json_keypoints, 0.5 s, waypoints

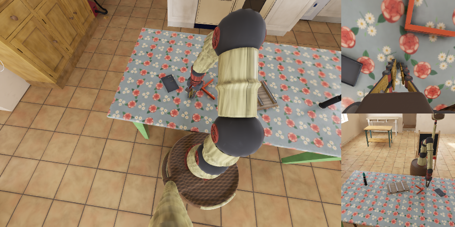R 476 -139 783, 1 -1 -100, -83 -56 0, 11. Base. Camera 33 171 1623, 38 -13 -91, -31 -95 0
{"arm": {"points": [474.4, -137.9, 902.9, 488.5, -129.8, 783.0, 462.6, -147.5, 782.9]}, "base": [0.0, 0.0, 0.000]}

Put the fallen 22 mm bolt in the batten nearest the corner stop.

{"arm": {"points": [474.5, -138.0, 899.6, 488.5, -129.9, 779.7, 462.7, -147.6, 779.5]}, "base": [0.0, 0.1, 0.000]}
